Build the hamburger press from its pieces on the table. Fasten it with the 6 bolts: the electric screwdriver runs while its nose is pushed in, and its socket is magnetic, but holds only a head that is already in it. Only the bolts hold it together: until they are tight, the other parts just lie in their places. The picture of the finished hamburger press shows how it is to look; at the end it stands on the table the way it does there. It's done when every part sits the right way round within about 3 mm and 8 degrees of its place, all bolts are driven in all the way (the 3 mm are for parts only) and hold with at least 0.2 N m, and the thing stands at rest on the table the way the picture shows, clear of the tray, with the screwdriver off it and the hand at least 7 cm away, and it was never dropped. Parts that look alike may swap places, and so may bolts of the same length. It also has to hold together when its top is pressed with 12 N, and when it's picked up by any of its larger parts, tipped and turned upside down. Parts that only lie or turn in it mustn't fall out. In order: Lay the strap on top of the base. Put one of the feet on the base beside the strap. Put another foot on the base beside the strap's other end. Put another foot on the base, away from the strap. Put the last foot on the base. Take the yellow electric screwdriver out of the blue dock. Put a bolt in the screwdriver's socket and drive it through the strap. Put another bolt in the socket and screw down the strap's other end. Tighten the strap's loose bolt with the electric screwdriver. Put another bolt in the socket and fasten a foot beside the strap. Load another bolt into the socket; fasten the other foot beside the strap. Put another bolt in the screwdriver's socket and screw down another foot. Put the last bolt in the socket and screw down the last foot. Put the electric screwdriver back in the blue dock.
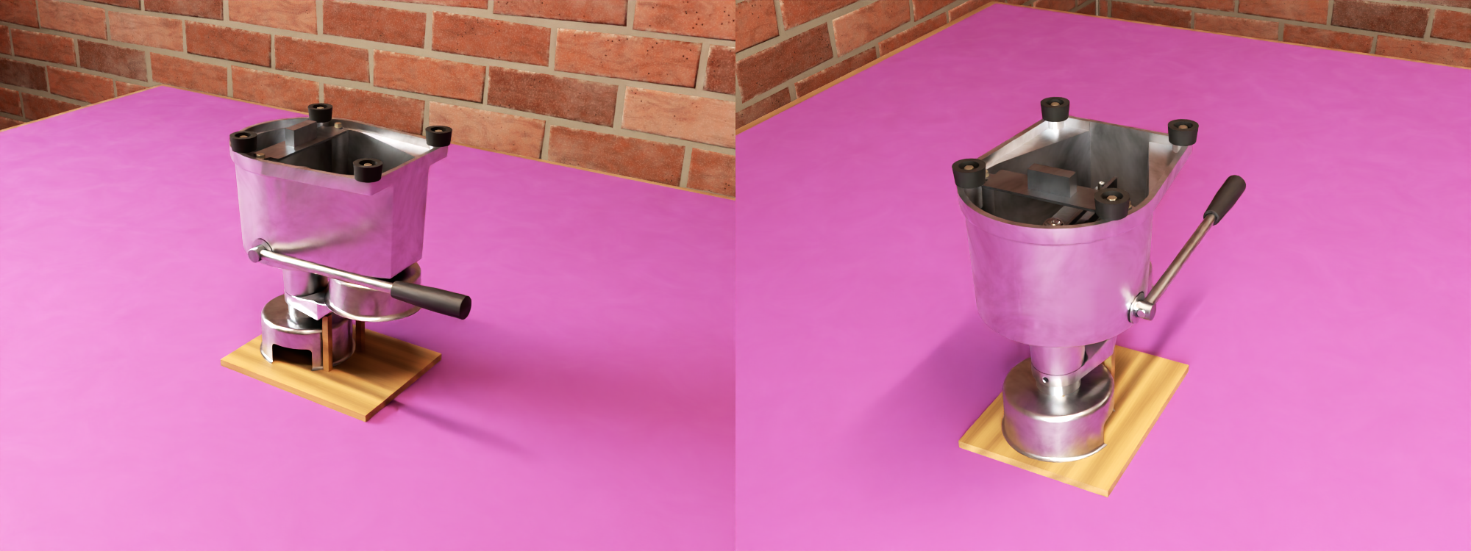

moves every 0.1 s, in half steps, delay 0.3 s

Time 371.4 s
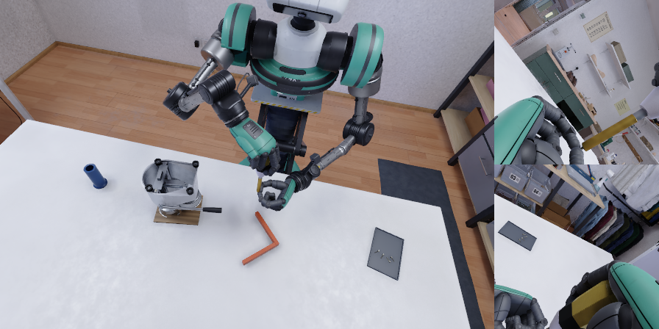C553 R518633352511599487579484440026t515523624i524565625m506564625r490543556l478542551e457644422 L516666352402481497496503600000t518459605i519447607m507455563r490457556l478458551e622685436

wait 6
Rt502529490
hold
hold
Rt503528491
hold
hold
hold
Lt499496498
hold
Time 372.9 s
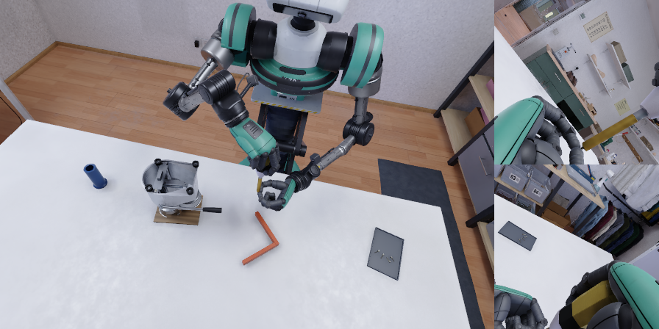C553 R518633352511599487579484440026t515523624i524565625m506564625r490543556l478542551e457644422 L516666352402481497496503600000t518459605i519447607m507455563r490457556l478458551e622685436

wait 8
Lt500497499i501504498
Lt500499499i500501499
Lt500501500i500499500
Lt500502500i500498500
Lt500502500
Li500498500m500500501r500500501l500500501
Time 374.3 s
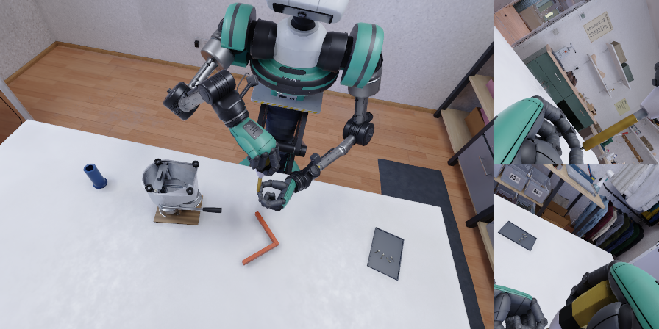C553 R518633352511599487579484440026t515523624i524565625m506564625r490543556l478542551e457644422 L516666352402481497496503600000t518459605i519446607m507455563r490457556l478458551e622685436

Lt500503500i500497500m500501505r500500503
Lt500504501i499497501m500502507r500503505l501502505
Lm500501507r500502506l500501503
Lm500500506r500501503l501503504
R501494503 Li500499500r500500502l501502503
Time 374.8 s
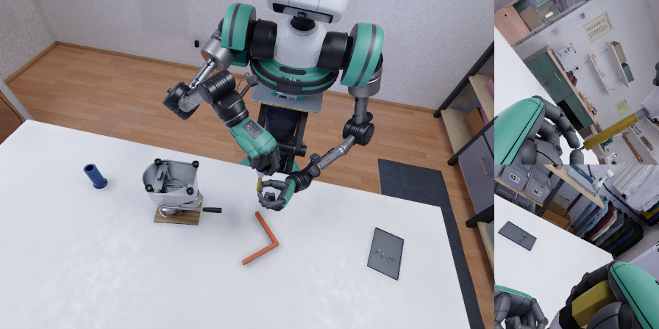C553 R518633352511599487579484440026t515523624i524565625m506564625r490543556l478542551e457644422 L517666352402481497496503600000t518462605i519443607m507456564r490458557l478458552e622685437

R501486503 Lr500500502
R499476502 Lm499500501
R496456500 Lr500500502l500500501
R485442505 L502500501m500500501r500500502
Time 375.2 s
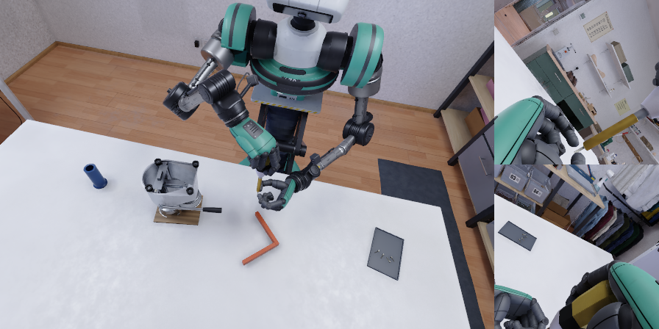C553 R518633352510599487579484440026t515523624i524565625m506564625r490543556l478542551e457644422 L516666352402481497496503600001t518465606i518441608m507457573r490460562l479462557e622685437

R450454517 L510500502r500500502l500499501
R414476529 L521502502
R396492535 L538508502500500496500l500499501e540490501
R395496539 L554512499501500492500
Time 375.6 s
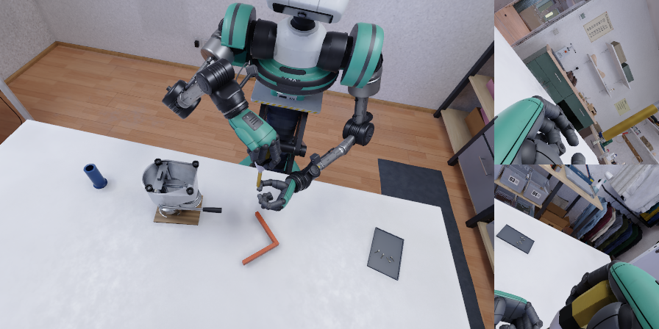C553 R517625352511599487579484440026t515523624i524565625m506564625r490543556l478542551e457639420 L517666352402481497496503600002t518465606i518441608m506457574r490460565l479462558e622685437

R398496538 L572514491503500482500
R398492538 L582514482503498471500
R396492535 L589516481502498467500e613412458
R393494534 L590518483503500465500e603404467
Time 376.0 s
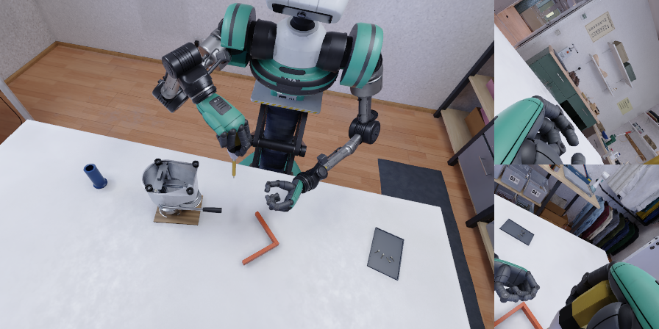C553 R500623358511599487579483440026t515523624i524565625m506564625r490543556l478542551e447640428 L522668352401483497496503600002t518465606i518440608m506457574r490460566l479461559e629683437

R393494534e458482553 L588520483504500463500
R395494534502498501500t504529491e456472558 L584522481504500463500
R397490533 L586522477504498463500
R405494530502500501500e470476544 L586522477504500463500
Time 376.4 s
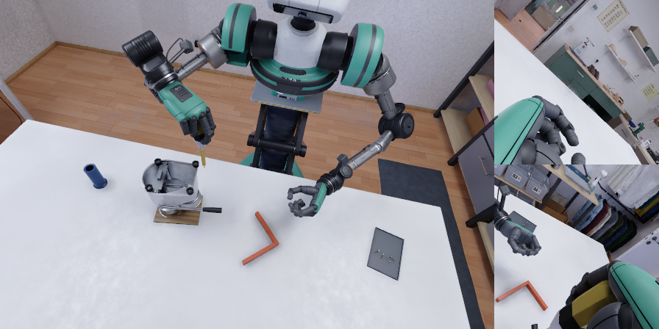C553 R479622365511599487579483440026t515523624i524565625m506564625r490543556l478542551e439640438 L540672348400504495495502600002t518465606i518440608m506457574r490460566l479461560e652666430

R426506521e475480544 L581520478503500465500
R448520512 L578518481503498465500
R472522506 L575516484502498467500
R488522504 L576520486502498467500e515436501
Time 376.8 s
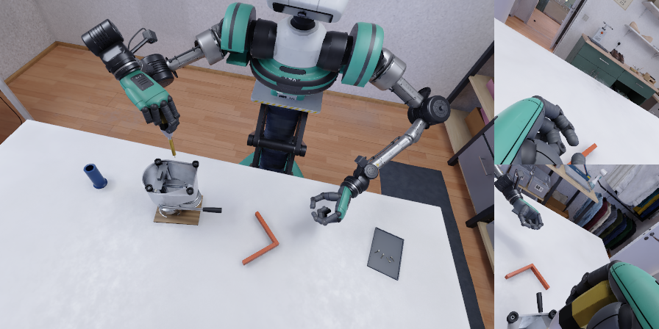C553 R457621372511599487579484441026t515523624i524565625m506564625r490543556l478542551e431635449 L558678344405530495495501600002t518465606i518440608m506457574r490460566l479461560e665643424

R497514501 L575522488501500468500
L572522487503500469500
L569516484503500469500
L570514484504500467500
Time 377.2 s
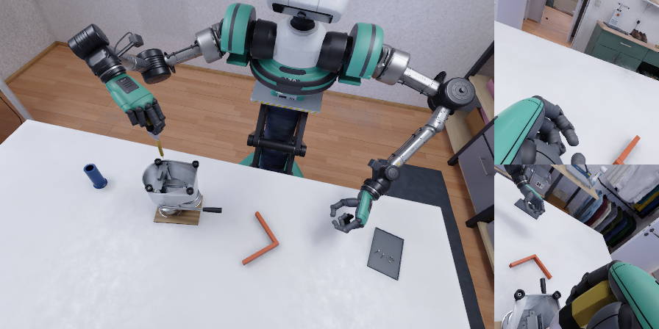C553 R447625375511599488579484441026t515523624i524565625m506564625r490543556l478542551e429635455 L576683339417555494494501600002t518465606i518440608m506457574r490460566l479461560e670626422

L575514484503500465500
Rt503529490 L577518483504500463500
L579522483504498461500
L581524484504498463500
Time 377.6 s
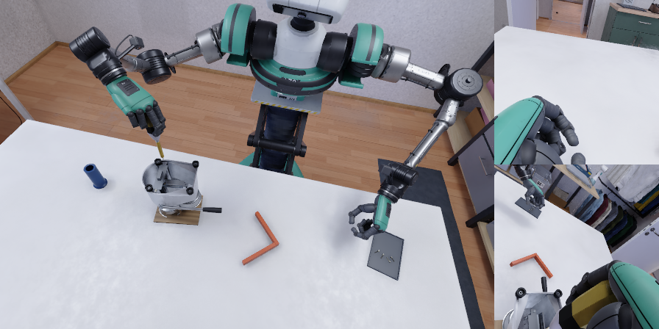C553 R447626374511599488579484441026t515523624i524565625m506564625r490543556l478542551e429635455 L592687336431572495493500600002t518465606i518440608m506457574r490460566l479461560e672620424

L582522482502498462500
Rt503528491 L580522482502500462500
L576524480504498463500
L562530483503498469500
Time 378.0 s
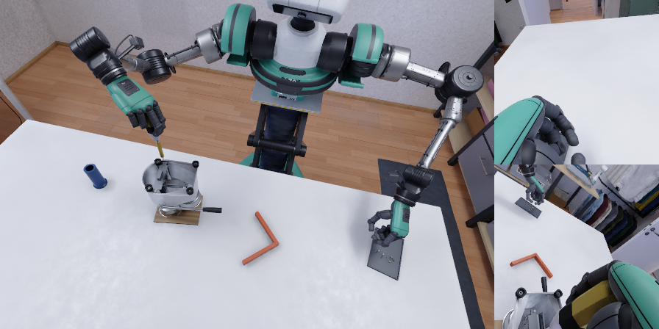C553 R447626374511599488579484441026t515523624i524565625m506564625r490543556l478542551e429635455 L610693332452588496492500600002t518465606i518440608m506457574r490460566l479461560e672620426

L546534488502498477500
L524534492501500487500
L508526497
L501514498
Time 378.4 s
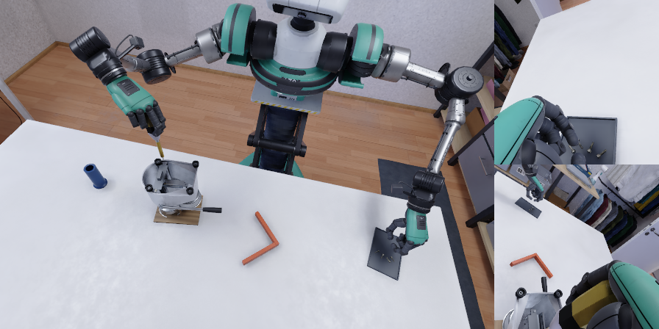C553 R447626374511599488579484441026t515523624i524565625m506564625r490543556l478542551e429635455 L626698328476597498491500600002t518465606i518440608m506457574r490460566l479461560e671620424

L500504500
hold
hold
Rm500489496
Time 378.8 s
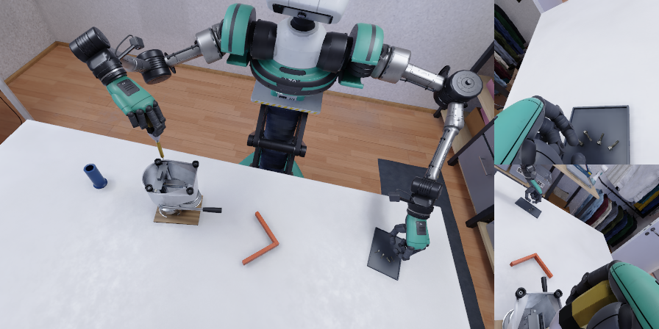C553 R447626374511599488579484441026t515523624i524565625m506564625r490543556l478542551e429635455 L629704327481598498491500600002t518465606i518440608m506457574r490460566l479461560e670621422

hold
hold
hold
hold
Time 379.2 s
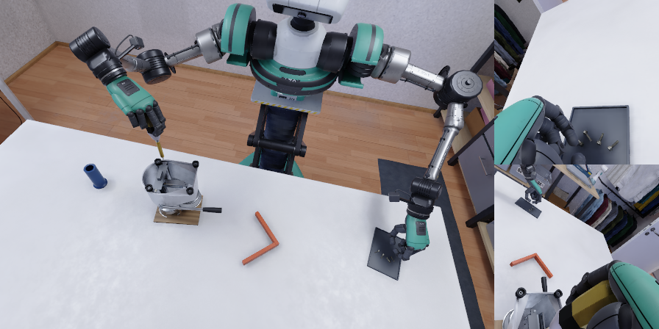C553 R447626374511599488579484441026t515523624i524565625m506564625r490543556l478542551e429635455 L629704327481598498491500600002t518465606i518440608m506457574r490460566l479461560e670621422

hold
hold
hold
hold
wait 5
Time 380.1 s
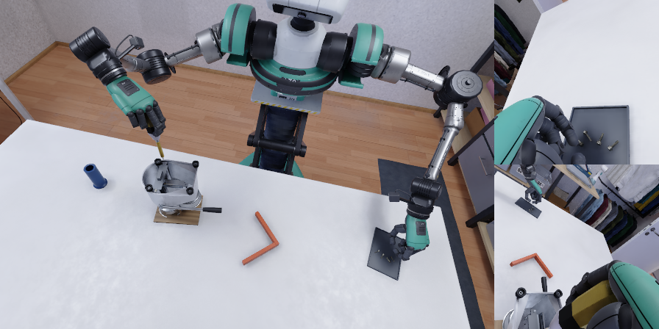C553 R447626374511599488579484441026t515523624i524565625m507564625r490543556l478542551e429635455 L629704327481598498491500600002t518465606i518440608m506457574r490460566l479461560e670621422

hold
hold
hold
hold
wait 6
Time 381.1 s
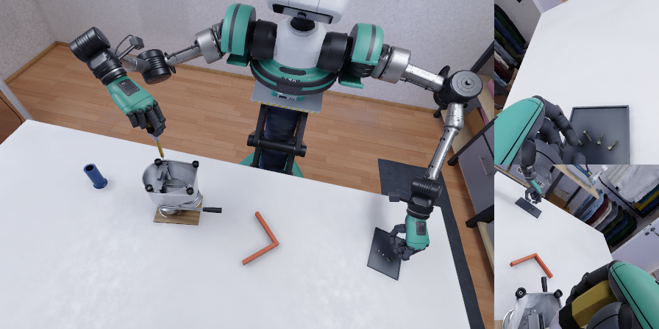C553 R447626374511599488579484441026t515523624i524565625m507564625r490543556l478542551e429635455 L629704327481598498491500600002t518465606i518440608m506457574r490460566l479461560e670621422

hold
hold
hold
hold
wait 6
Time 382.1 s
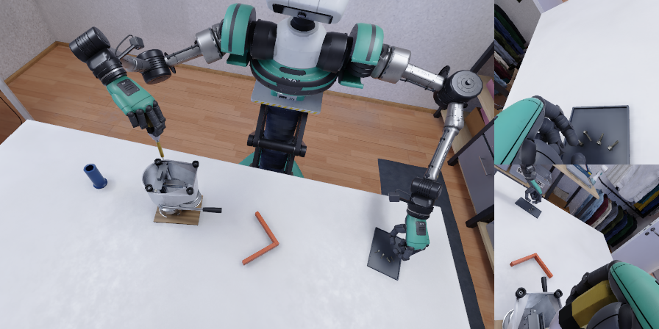C553 R447626374511599488579484441026t515523624i524565625m507564625r490543556l478542551e429635455 L629704327481598498491500600002t518465606i518440608m506457574r490460566l479461560e670621422

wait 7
Rm499489495
hold
Rt502529490
hold
